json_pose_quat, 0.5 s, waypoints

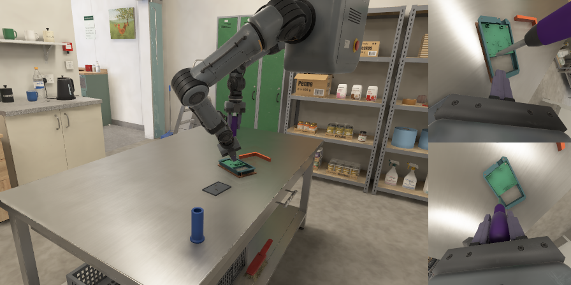R 397 -26 241, -1 3 -100, -64 -77 -2, 34. L 353 23 101, 15 -63 -76, -61 -67 43, 0. Base. Camera -386 1042 561, 62 -73 -29, -76 -65 3
{"right": {"position": [0.397, -0.026, 0.241], "rotation": [0.013, -0.941, 0.338, 0.012], "gripper": 0.034}, "left": {"position": [0.353, 0.023, 0.101], "rotation": [0.294, 0.896, -0.283, 0.177], "gripper": 0.000}, "base": [0.000, 0.000, 0.000]}

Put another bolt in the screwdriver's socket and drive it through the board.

{"right": {"position": [0.404, -0.025, 0.229], "rotation": [-0.002, -0.947, 0.320, 0.003], "gripper": 0.024}, "left": {"position": [0.361, 0.013, 0.091], "rotation": [0.310, 0.901, -0.243, 0.181]}}
